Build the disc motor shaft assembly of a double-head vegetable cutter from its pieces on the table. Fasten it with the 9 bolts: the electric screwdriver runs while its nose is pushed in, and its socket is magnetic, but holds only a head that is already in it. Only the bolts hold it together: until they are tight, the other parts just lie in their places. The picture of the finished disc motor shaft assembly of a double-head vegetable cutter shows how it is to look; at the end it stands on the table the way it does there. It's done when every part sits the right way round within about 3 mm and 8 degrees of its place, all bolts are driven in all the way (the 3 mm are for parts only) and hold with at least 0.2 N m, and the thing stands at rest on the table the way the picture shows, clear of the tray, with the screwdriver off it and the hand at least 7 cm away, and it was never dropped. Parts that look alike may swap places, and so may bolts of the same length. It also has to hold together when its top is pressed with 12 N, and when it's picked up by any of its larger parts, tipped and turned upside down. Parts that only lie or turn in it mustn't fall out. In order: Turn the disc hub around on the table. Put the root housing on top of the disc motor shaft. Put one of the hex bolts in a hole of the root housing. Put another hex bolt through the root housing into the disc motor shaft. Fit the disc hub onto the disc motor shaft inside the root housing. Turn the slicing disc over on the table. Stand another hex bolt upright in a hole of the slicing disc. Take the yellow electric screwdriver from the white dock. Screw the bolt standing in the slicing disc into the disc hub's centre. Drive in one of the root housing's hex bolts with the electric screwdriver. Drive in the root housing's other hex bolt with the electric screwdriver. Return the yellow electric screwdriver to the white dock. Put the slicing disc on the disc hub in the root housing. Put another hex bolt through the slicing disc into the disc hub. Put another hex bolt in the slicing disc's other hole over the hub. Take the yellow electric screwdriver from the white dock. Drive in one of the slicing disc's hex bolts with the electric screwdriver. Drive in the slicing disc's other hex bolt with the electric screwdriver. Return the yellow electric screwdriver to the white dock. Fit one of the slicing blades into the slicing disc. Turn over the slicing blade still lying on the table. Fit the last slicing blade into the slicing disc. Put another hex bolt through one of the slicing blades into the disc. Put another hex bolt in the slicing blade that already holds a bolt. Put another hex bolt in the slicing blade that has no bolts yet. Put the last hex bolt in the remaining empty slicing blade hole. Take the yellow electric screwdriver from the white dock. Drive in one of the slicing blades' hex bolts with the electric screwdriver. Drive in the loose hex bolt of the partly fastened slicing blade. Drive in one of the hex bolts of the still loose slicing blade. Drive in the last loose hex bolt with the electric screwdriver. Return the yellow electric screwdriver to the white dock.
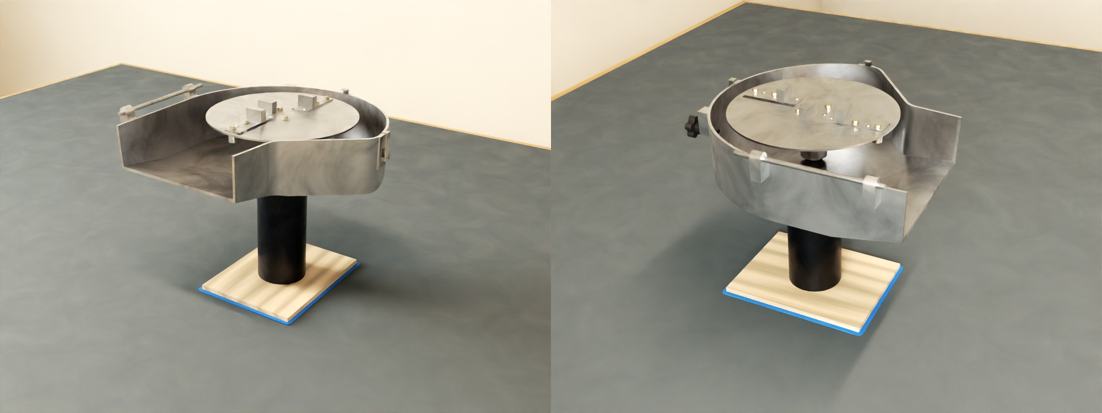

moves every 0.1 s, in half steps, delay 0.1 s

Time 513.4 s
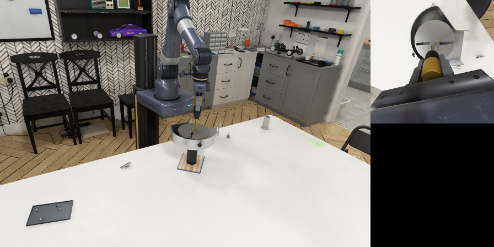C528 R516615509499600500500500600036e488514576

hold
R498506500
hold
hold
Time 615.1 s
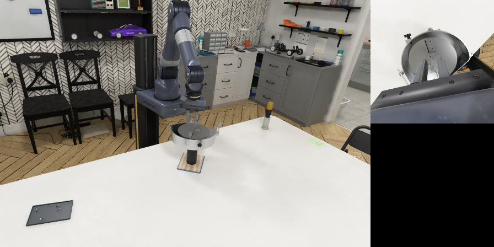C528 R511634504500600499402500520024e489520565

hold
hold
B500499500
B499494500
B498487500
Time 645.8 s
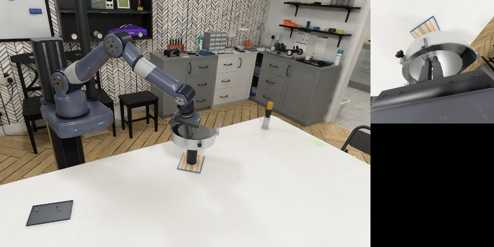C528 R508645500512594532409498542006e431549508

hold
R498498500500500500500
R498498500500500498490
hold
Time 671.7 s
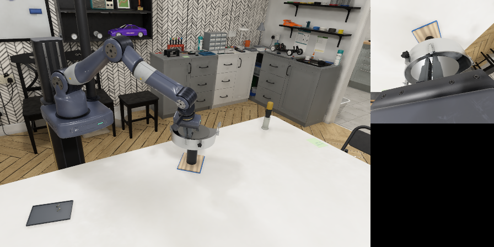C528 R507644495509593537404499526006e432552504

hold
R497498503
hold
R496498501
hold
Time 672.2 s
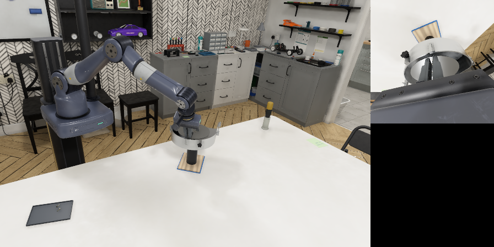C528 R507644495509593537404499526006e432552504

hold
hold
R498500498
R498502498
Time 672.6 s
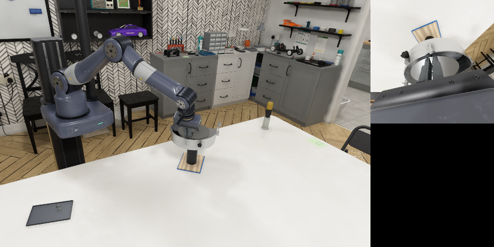C528 R507644495509593537404499526006e432552504

R496504499
R496502499
hold
hold
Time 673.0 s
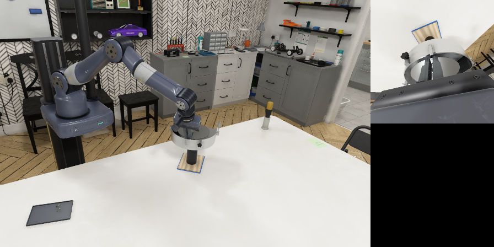C528 R507645495509593537404499526006e432553504

hold
hold
hold
hold
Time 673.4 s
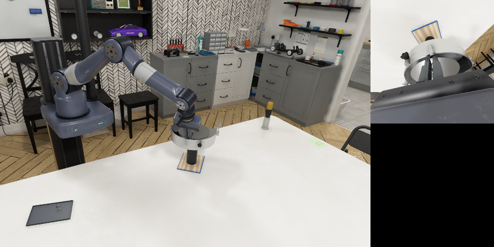C528 R507645495509593537404499527006e432553504

hold
hold
hold
hold
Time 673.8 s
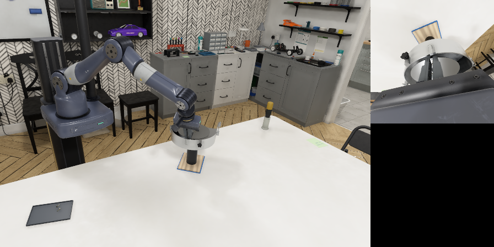C528 R507645495509593537404499527006e432553504

hold
hold
hold
hold
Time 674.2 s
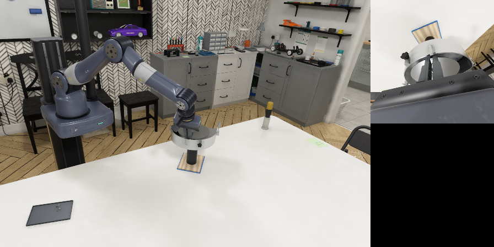C528 R507645495509593537404499527006e432553504

hold
hold
hold
hold
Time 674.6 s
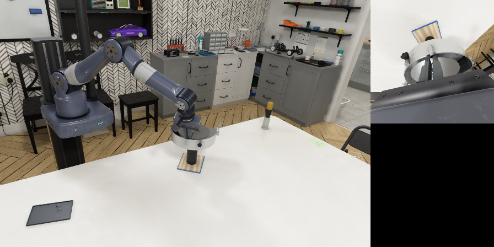C528 R507645495509593537404499527006e432553504

hold
hold
hold
hold
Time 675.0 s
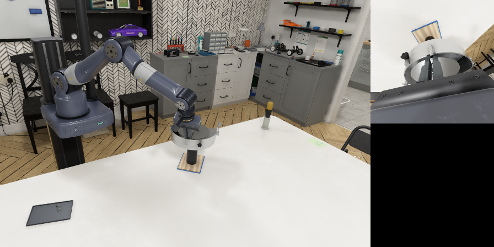C528 R507645495509593537404499527006e432553504

hold
hold
hold
R498498498500500500515
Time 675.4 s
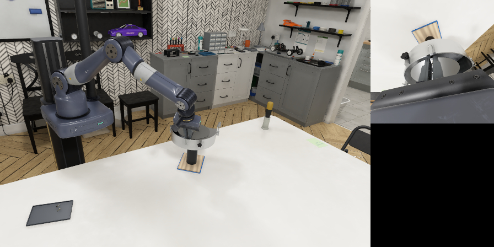C528 R507645495509593537404499527006e432553504

hold
hold
R498496502500500500491
hold
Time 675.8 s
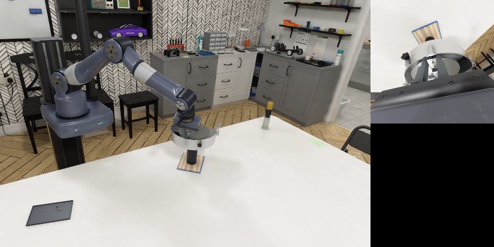C528 R507645494509593537404499527021e432553503

R496498501
hold
hold
hold
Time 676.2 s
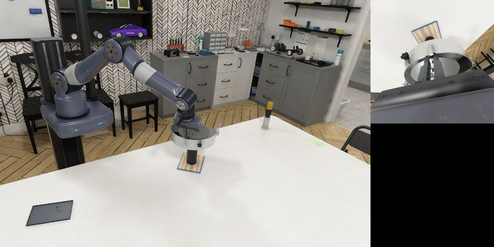C528 R507645495509593537404499527010e432553503

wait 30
R498492500
R498474500
R494458499500500500505
R482458494496500501500
R467470483494500501500
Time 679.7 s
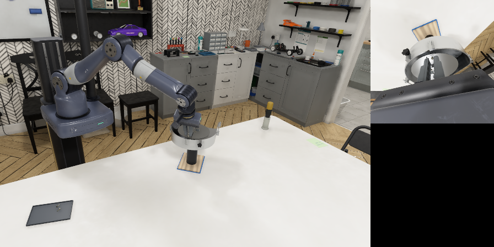C528 R507640495509593537404499527012e431551504

R442482470491500504497
R421492458485500505500
R407502451481502506500
R404512448477502507500
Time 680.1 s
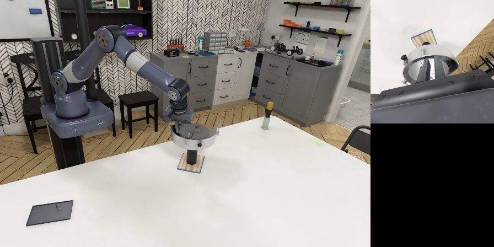C528 R496636489507595530404498527012e424542504

R404516446476502510500
R404516446474502510500
R403518444472502511500
R403520444470502511500
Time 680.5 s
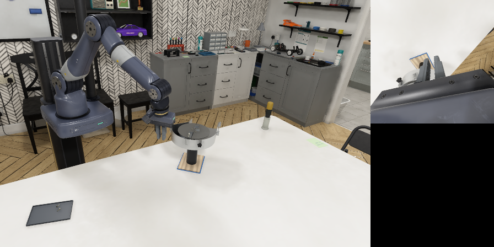C528 R476640477501599512404497529012e415533504

R403522444468502511500
R401524444466502512500
R404524446466502512500
R406524445464502514500
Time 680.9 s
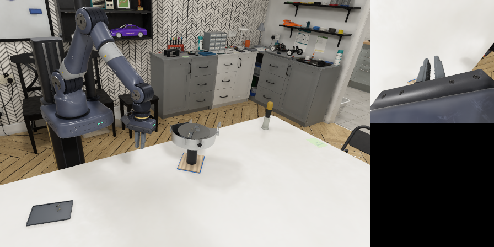C528 R454645465493599489405497531012e408527504

R404524446464502514500
R403526444464502512500
R408526445466502512500
R410528446466502512500
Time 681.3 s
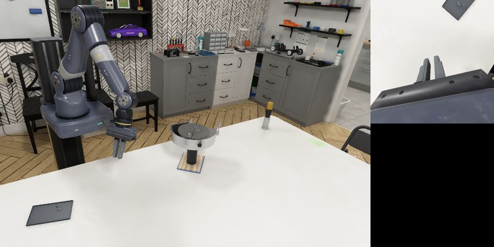C528 R434650453484592464406496533012e405527502

R412530448466502512500
R415530451468502511500
R413532452469504509500
R411536450469504509500
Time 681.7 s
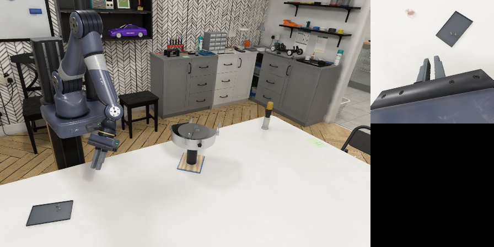C528 R415657442476579444407496535012e406531494

R415542451469502509500
R417550451471502509500
R424558456473502508500
R433564460477502507500
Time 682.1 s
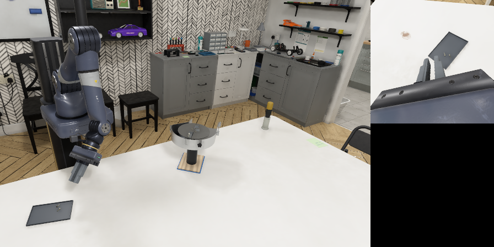C528 R396666432470564430407498538012e408545479

R448572469481500506500
R462576478483500506500
R481566488488500503500
R491548496494502501500
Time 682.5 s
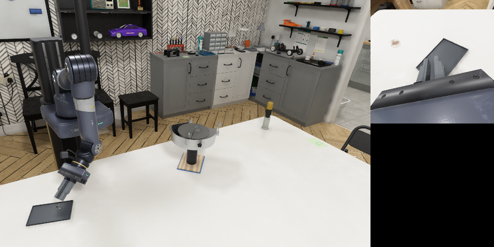C528 R385682425467552422408499539012e408567464

R496526501
hold
hold
hold
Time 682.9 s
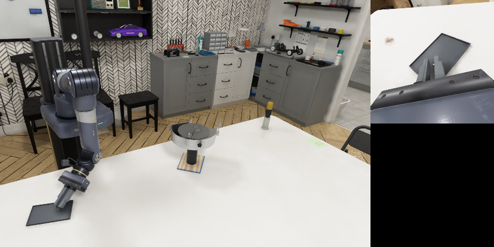C528 R384688424466550421408499539012e409575462

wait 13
R498500500500498500500
R498502498
R498506498
R500508500
